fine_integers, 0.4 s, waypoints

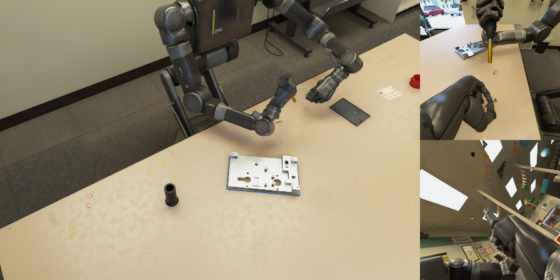R 379 50 262, -78 41 47, 62 56 54, 0, tips 67 94 79, 22 36 73, 5 31 69, -11 27 64, -28 39 74. L 397 223 56, -49 -23 -84, -48 88 4, 0, tips 18 -38 107, 19 -52 108, 6 -43 69, -10 -41 61, -21 -40 55. Base. Camera 1072 -720 1057, -54 35 -77, 54 84 0
37887,4999,26161,999,-11331,-10263,0,6671,9420,7942,2190,3581,7334,481,3135,6892,-1115,2704,6383,-2752,3926,7390,39742,22306,5643,6527,-24962,1367,0,1796,-3788,10682,1925,-5176,10815,634,-4322,6935,-969,-4126,6121,-2129,-4043,5533,0,0,0

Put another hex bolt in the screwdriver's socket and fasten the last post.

37858,4996,26222,1028,-11366,-10266,0,6434,9562,8000,2224,3608,6863,486,3375,6249,-1154,2946,5880,-2756,3931,7097,40312,18976,6133,9613,-21153,3589,9,1766,-3993,10542,1958,-4968,10700,626,-4323,6903,-990,-4160,6084,-2100,-4043,5532,3,0,1
